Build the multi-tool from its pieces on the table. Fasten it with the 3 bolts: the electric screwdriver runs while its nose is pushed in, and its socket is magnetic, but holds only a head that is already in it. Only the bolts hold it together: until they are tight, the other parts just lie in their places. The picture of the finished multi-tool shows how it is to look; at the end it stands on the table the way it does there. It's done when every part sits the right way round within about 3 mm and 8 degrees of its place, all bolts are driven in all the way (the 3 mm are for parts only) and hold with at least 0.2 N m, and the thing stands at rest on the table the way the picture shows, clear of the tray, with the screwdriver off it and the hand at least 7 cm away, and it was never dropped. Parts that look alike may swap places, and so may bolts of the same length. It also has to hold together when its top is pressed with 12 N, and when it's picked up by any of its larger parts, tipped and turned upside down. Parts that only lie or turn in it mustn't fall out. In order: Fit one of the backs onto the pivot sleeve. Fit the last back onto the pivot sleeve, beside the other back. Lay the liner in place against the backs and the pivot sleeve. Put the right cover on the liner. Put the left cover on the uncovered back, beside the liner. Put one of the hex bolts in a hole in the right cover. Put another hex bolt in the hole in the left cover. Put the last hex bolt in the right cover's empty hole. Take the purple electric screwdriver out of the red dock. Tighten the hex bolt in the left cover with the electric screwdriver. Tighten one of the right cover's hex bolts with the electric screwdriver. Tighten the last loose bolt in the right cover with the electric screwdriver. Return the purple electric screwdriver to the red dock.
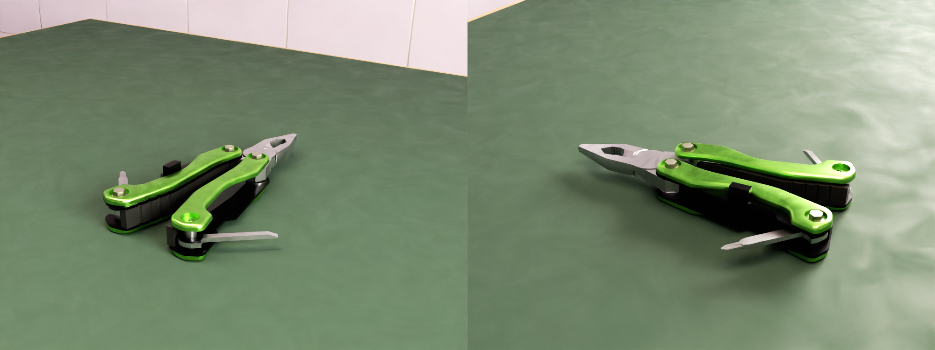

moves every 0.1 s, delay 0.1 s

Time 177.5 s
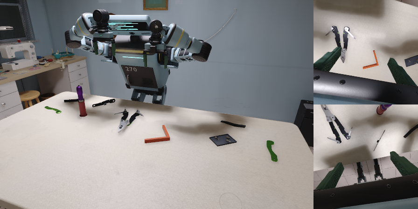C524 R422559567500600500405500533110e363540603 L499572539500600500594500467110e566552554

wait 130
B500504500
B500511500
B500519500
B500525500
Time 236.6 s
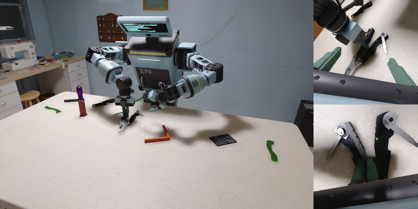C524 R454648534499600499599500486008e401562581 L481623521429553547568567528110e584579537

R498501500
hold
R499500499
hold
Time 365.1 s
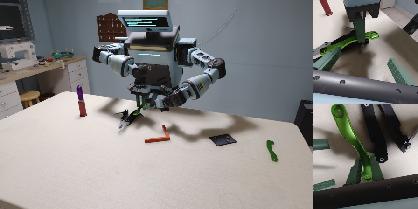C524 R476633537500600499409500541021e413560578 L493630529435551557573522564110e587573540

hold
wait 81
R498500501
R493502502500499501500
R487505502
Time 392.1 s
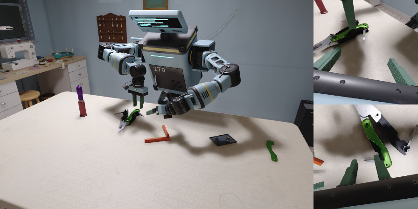C524 R473628526497600500418497557038e422556579 L501630510447551568584522549110e595573502

B502510493
hold
hold
hold
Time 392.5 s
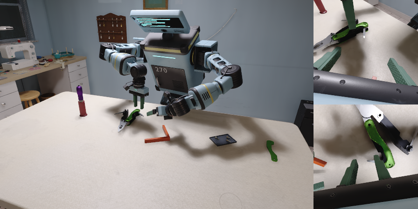C524 R474628525497600500419498558038e423556578 L501630508448551569585522548110e595573500

hold
hold
hold
hold
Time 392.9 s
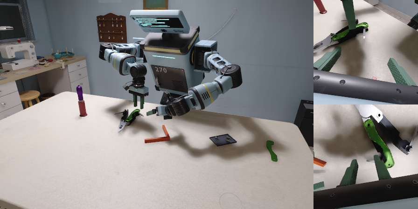C524 R474628525497600500419498558038e423556579 L501630508448551569585522548110e595573500

hold
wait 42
L505500498501499498500
L512501495501497494495
L524501490502493488500
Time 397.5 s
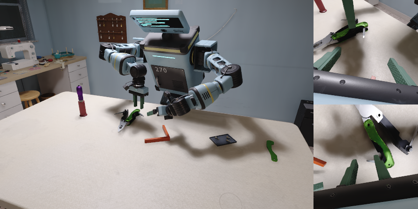C524 R474628525497600500419498558038e423556578 L503630507449552568585518550105e596572500

L536501485504489482496
L545501481505485478500e527480507
L549502480504484477496
L550501478504483477500
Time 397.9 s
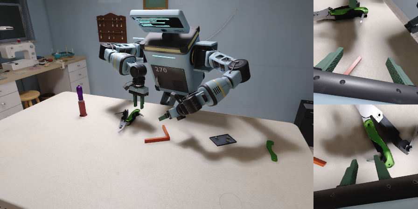C524 R474628525497600500419498558038e423556579 L521631500453563561574490567097e608565503

L550501478504483478496
L550500478503482478500e524486511
L549501479503481479496
L548500480502480480500e524497514
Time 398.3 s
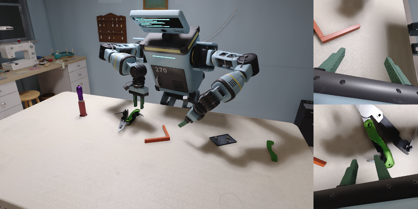C524 R474629525497600500419498558038e423557578 L543631490459575553546467583089e619560508

L548499480501480480497
L548500480501479480500
L547500480501478481496e520504514
L547500479500478483500
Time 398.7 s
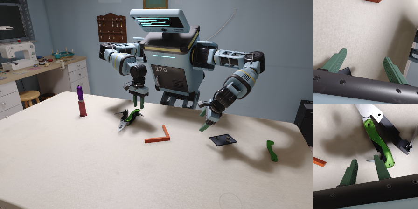C524 R474628525497600500419498558038e423556578 L564631481467585542506457590082e629560514

L548501479500478483496
L548501479499477484500
L550502479498476484496
L550501479498476485500
